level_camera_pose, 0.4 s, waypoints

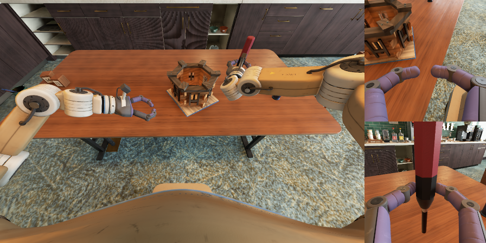R 286 321 573, 42 7 91, 91 2 -42, 23, tips 0 -20 145, 0 20 146. L -110 376 328, 79 50 36, 41 0 -91, 15, tips 0 16 130, 0 -15 130. Base. Head 0 55. Camera 593, 0 82 57, 100 0 0
R572580393542507591591502458023t500500500i500500500 L472594332579550536541500409015t500500500i500500500 B500500500 E500500

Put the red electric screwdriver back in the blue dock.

R573581394542508591591502458008t500525489i500461478 L474594333579550535541500409015 B532439423
